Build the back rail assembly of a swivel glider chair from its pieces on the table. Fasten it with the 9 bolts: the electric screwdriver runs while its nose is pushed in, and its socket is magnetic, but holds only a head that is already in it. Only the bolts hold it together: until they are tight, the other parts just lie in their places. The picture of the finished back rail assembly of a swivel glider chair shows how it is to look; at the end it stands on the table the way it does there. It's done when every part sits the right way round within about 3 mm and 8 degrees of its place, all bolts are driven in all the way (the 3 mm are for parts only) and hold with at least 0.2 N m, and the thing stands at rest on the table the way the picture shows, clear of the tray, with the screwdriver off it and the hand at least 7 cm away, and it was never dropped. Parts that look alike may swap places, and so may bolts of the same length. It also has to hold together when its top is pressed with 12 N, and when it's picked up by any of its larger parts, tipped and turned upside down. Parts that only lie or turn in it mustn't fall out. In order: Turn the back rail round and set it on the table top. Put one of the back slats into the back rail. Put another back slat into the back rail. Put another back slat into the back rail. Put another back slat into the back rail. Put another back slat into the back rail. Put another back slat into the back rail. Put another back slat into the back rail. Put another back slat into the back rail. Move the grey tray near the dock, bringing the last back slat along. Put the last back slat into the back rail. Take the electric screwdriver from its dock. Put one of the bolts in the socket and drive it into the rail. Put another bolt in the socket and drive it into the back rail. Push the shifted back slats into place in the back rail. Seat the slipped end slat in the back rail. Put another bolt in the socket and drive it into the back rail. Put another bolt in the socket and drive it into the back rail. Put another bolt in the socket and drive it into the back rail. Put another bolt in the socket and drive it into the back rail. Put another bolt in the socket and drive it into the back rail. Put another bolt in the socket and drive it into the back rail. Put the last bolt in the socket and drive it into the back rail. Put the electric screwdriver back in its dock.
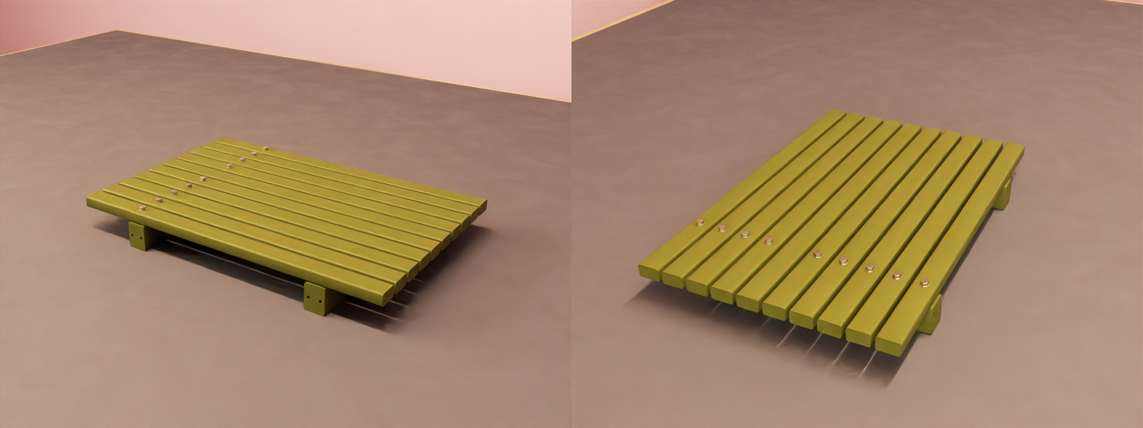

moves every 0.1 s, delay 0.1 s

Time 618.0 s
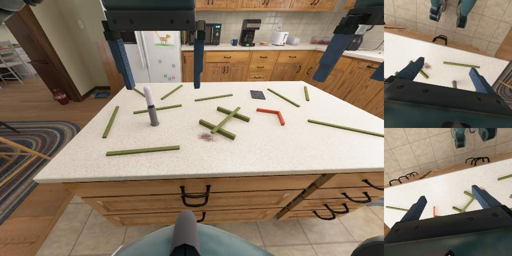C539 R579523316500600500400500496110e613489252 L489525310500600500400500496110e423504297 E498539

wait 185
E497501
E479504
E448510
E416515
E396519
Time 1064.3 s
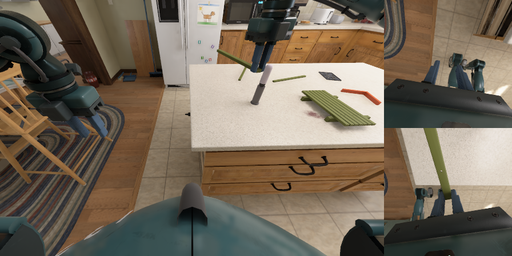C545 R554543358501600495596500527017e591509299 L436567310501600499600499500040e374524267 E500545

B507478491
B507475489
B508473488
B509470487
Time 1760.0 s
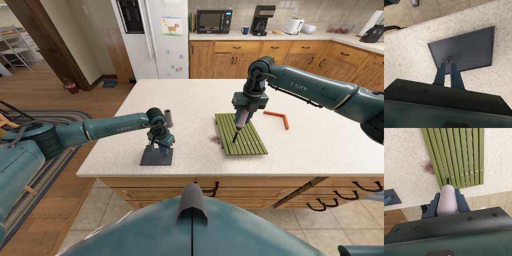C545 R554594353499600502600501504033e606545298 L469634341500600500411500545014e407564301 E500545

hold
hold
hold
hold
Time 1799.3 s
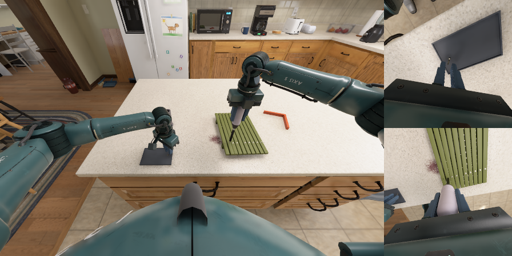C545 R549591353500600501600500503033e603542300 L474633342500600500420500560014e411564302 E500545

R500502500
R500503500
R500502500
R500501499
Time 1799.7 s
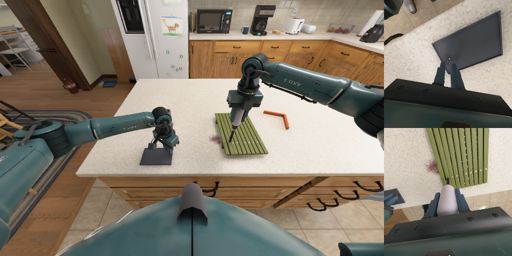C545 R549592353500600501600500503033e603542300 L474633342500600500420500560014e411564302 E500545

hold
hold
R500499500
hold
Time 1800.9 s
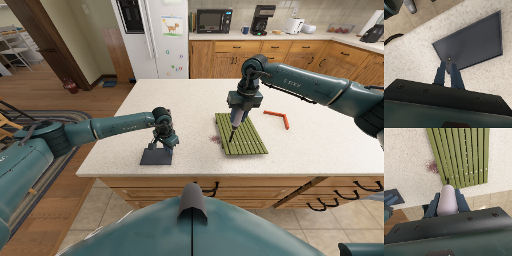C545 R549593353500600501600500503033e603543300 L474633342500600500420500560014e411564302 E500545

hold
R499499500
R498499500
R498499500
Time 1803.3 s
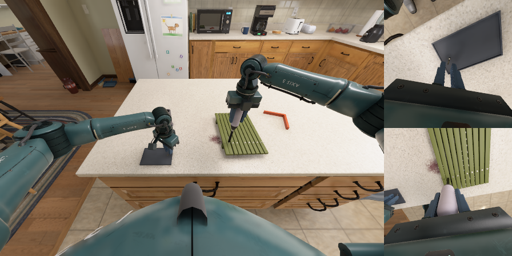C545 R548593353500600501600500503033e603543301 L474633342500600500420500560014e411564302 E500545

hold
hold
hold
hold
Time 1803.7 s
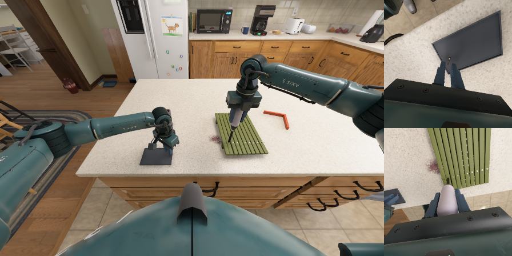C545 R548593353500600501600500503033e603543301 L474633342500600500420500560014e411564302 E500545

hold
hold
hold
hold
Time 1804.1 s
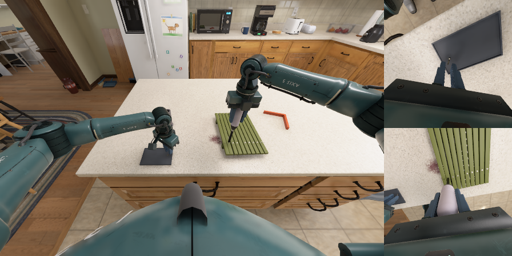C545 R548593353500600501600500503033e603543301 L474633342500600500420500560014e411564302 E500545

hold
hold
R501499500
hold
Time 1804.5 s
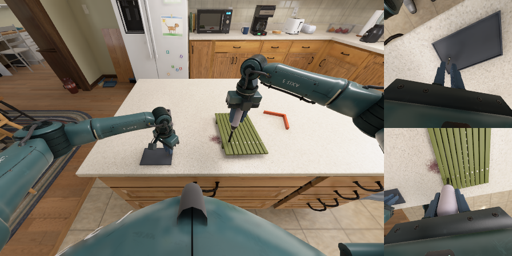C545 R548593353500600501600500503033e603543301 L474633342500600500420500560014e411564302 E500545

hold
hold
hold
hold
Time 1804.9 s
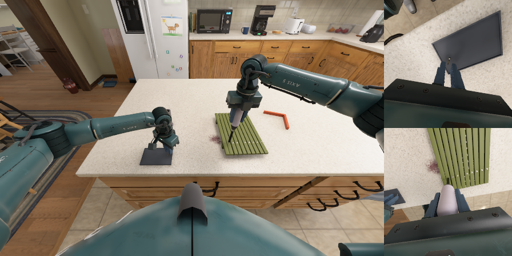C545 R548593353500600501600500503033e603543300 L474633342500600500420500560014e411564302 E500545

hold
hold
hold
hold
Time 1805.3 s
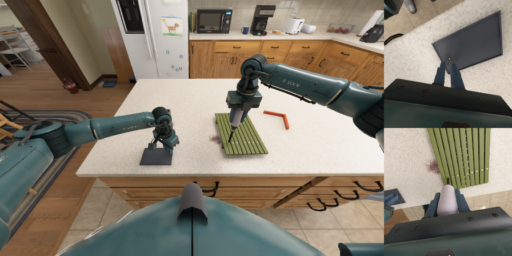C545 R548593353500600501600500503033e603543300 L474633342500600500420500560014e411564302 E500545

hold
hold
hold
hold
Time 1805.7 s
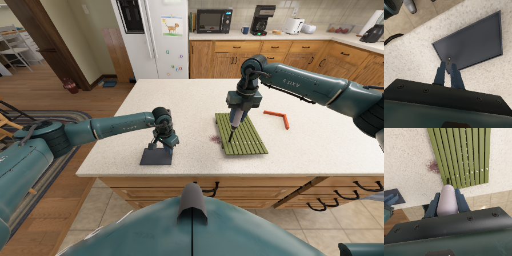C545 R548593353500600501600500503033e603543300 L474633342500600500420500560014e411564302 E500545

R500502499
R500506499
R500508500
R500508500
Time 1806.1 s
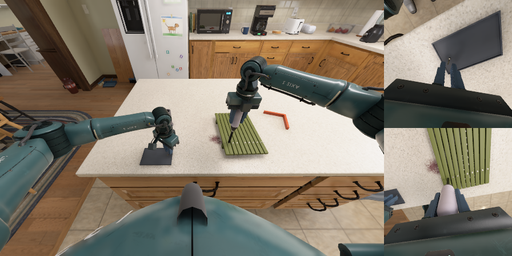C545 R548594353500600501600500503033e603543301 L474633342500600500420500560014e411564303 E500545

hold
hold
hold
R502506500
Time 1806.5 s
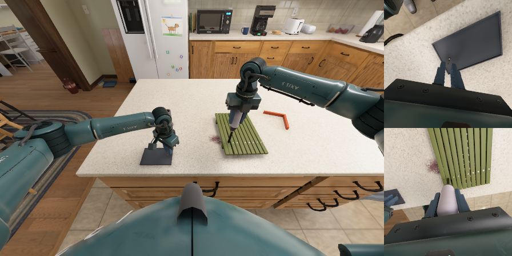C545 R548595353499600502600501503033e603544301 L474633342500600500420500560014e411564303 E500545

hold
R501506500500500499500
R501506500
hold
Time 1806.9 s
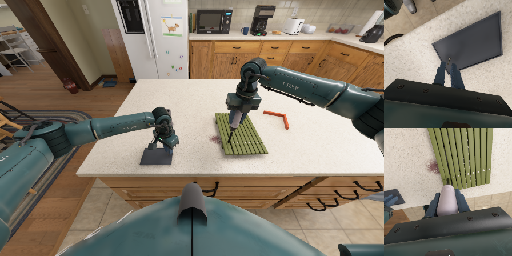C545 R548595353499600502600501503033e603544301 L474633342500600500420500560014e411564303 E500545

hold
R502507500
hold
hold
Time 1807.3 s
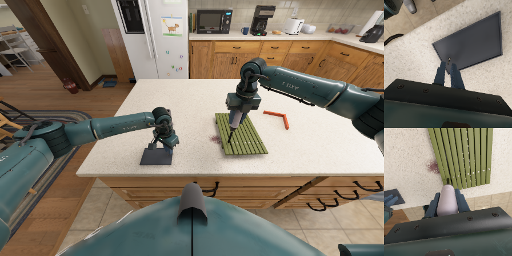C545 R548595353499600502600501503033e603544301 L474633342500600500420500560014e411564303 E500545

R501506500
R501506500
hold
hold
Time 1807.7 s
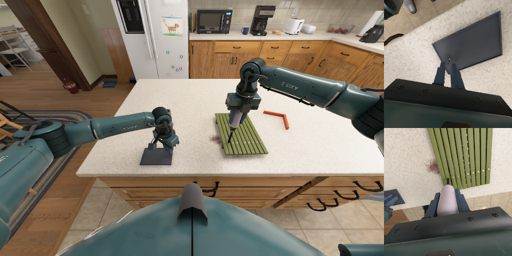C545 R548595353499600502600501503033e603544301 L474633342500600500420500560014e411564303 E500545

R501506500e499516500
Le500499501
hold
hold
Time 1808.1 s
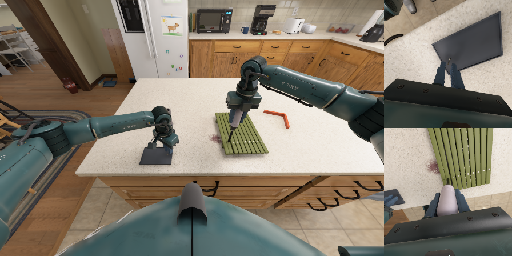C545 R548594353499600502600501503033e603546301 L474632342500600500420500560014e411564303 E500545

hold
hold
hold
hold
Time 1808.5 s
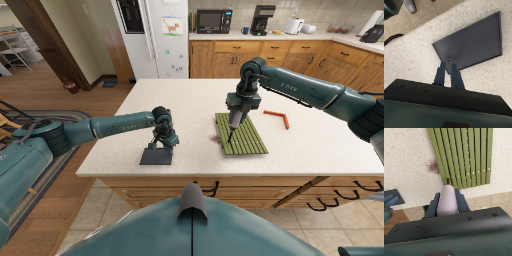C545 R548595353499600502600501503033e603546301 L474633342500600500420500560014e411564303 E500545

hold
hold
hold
hold
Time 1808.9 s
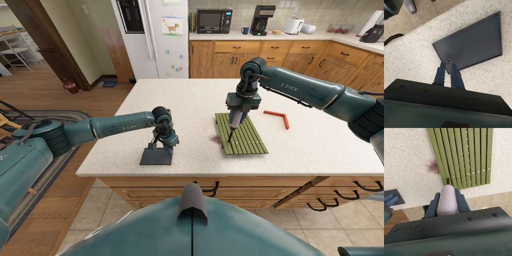C545 R548595353499600502600501503033e603546301 L474633342500600500420500560014e411564303 E500545

hold
hold
hold
hold
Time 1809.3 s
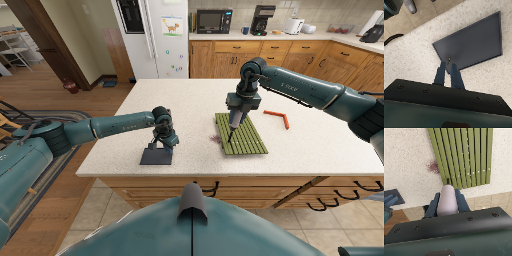C545 R548595353499600502600501503033e603546301 L474633342500600500420500560014e411564303 E500545

hold
R501501500
R501497500
R501494500
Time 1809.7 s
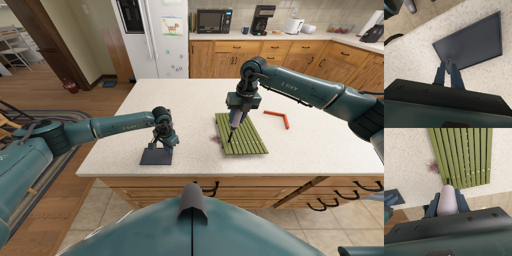C545 R548594353499600502600501503033e603546301 L474633342500600500420500560014e411564303 E500545

R501491500
R500487500
R500488500
R500493500
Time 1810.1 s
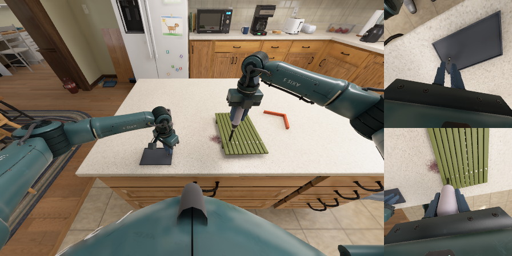C545 R548590353500600501600500503033e602544301 L474633342500600500420500560014e411563303 E500545

hold
hold
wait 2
R501497499
R502493499500499500500
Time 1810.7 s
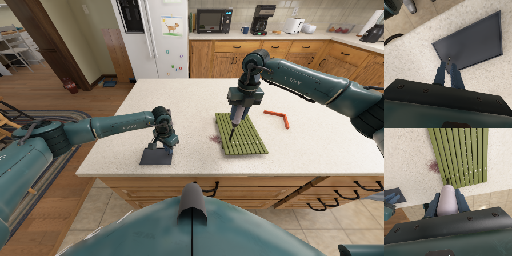C545 R548589353500600501600500503033e602544301 L474633342500600500420500560014e411563303 E500545

R503492499
hold
hold
hold
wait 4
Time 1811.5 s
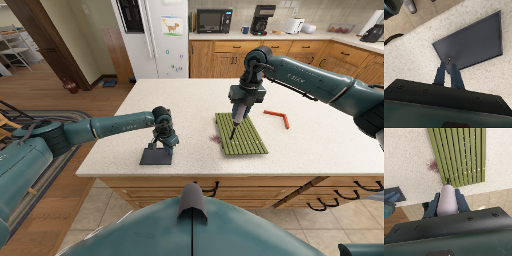C545 R549587353500600501600500504033e603543300 L474633342500600500420500560014e411563303 E500545

hold
hold
hold
hold
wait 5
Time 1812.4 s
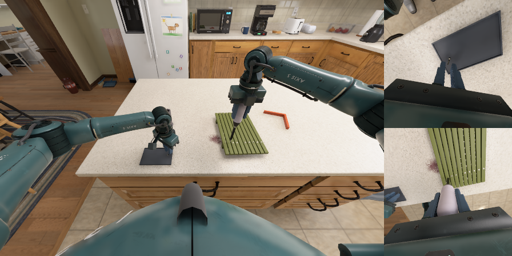C545 R549587353500600501600500504033e603543300 L474633342500600500420500560014e411563303 E500545

hold
hold
hold
hold
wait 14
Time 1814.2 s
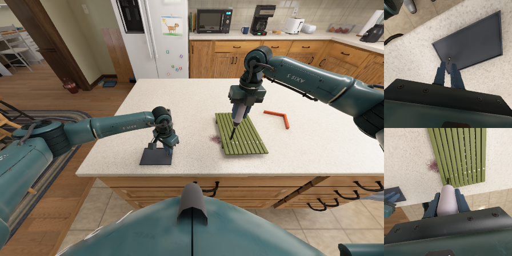C545 R549587353500600501600500504033e603543300 L474633342500600500420500560014e411563303 E500545

hold
hold
hold
hold
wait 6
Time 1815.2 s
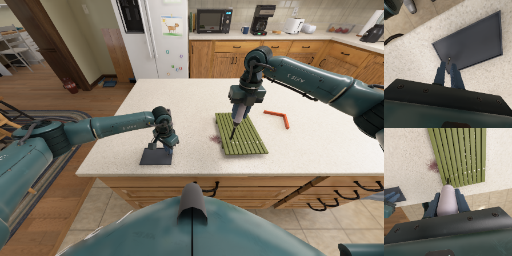C545 R549587353500600501600500504033e603543300 L474633342500600500420500560014e411563303 E500545

hold
hold
hold
hold
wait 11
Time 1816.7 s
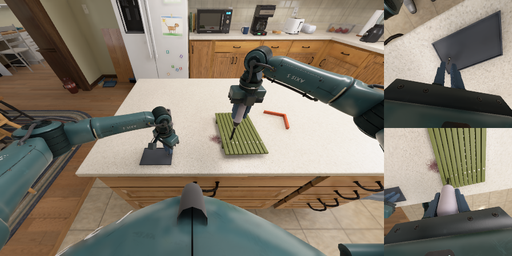C545 R549587353500600501600500504033e603543300 L474633342500600500420500560014e411563303 E500545

hold
hold
hold
hold
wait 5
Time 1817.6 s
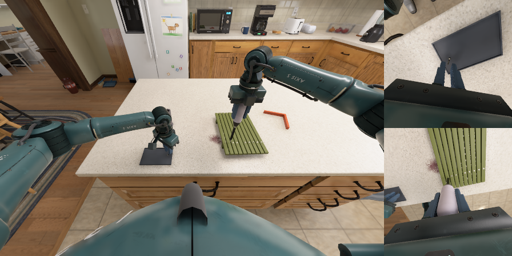C545 R549587353500600501600500504033e603543300 L474633342500600500420500560014e411563303 E500545

hold
hold
hold
hold
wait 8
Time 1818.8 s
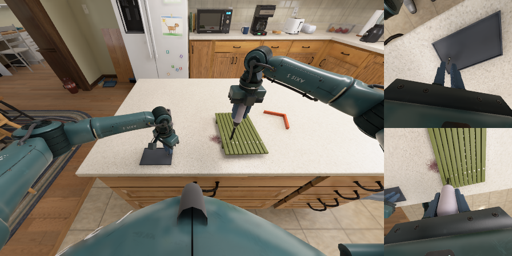C545 R549587353500600501600500504033e603543300 L474633342500600500420500560014e411563303 E500545

hold
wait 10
R500500500
R498503500
R497506500
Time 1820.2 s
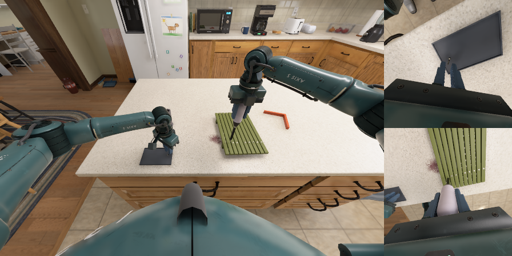C545 R549588353500600501600500504033e603543300 L474633342500600500420500560014e411563303 E500545

R497506500
R499505500
hold
hold
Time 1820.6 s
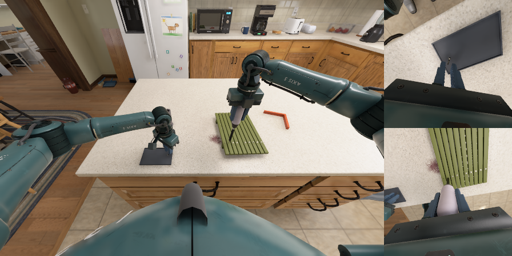C545 R548590353500600501600500504033e603544300 L474633342500600500420500560014e411563303 E500545

hold
hold
hold
hold
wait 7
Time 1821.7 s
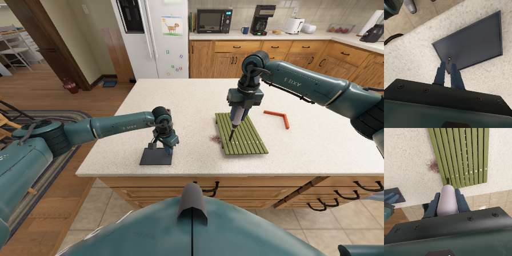C545 R548590353500600501600500504033e603544300 L474633342500600500420500560014e411563303 E500545

hold
R500500501
R500501501
R500501500
R500501500501500500500
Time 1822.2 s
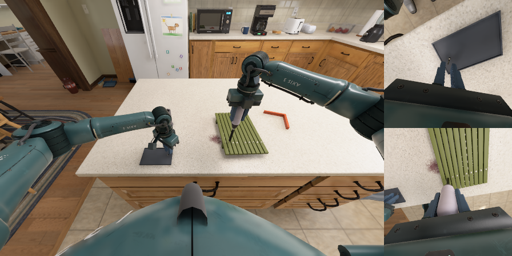C545 R548591353500600501600500504033e603545300 L474633342500600500420500560014e411563303 E500545

R500502500
R500502500
R500502500
R500502500
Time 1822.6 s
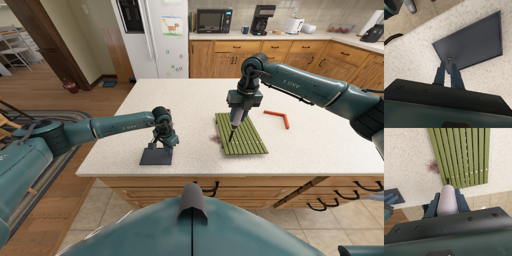C545 R548592353500600502600500504033e603545300 L474633342500600500420500560014e411563303 E500545

hold
hold
hold
hold
